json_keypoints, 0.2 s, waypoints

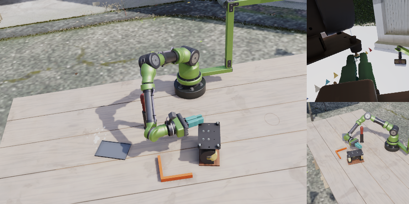R 385 -26 136, -21 98 -2, -98 -21 4, 8. Camera 1516 -245 1210, -77 2 -64, 11 99 -11
{"arm": {"points": [410.5, -143.3, 139.0, 398.8, -23.0, 135.9, 371.3, -29.0, 137.0]}}

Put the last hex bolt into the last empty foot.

{"arm": {"points": [407.3, -145.2, 139.1, 391.6, -25.8, 136.3, 372.1, -30.1, 137.0]}}
